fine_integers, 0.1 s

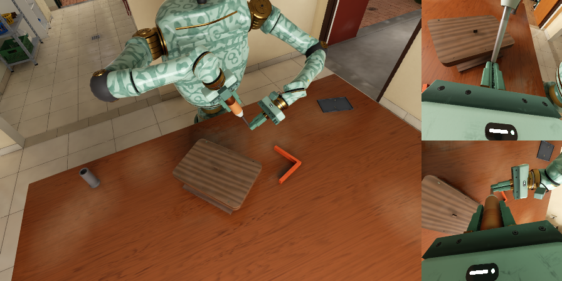R 419 -47 311, 0 42 -91, 0 91 42, 34. L 421 31 166, 0 -87 -50, -100 0 0, 2. Base. Camera 988 -295 840, -64 17 -75, 37 92 -11
41900,-4681,31132,28,-30666,-6782,3399,42053,3105,16612,15808,-15863,9103,228,0,0,0

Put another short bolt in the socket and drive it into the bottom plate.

41839,-4651,31127,43,-30628,-6780,2443,41946,2949,16661,15799,-15834,9121,446,-1,6,0
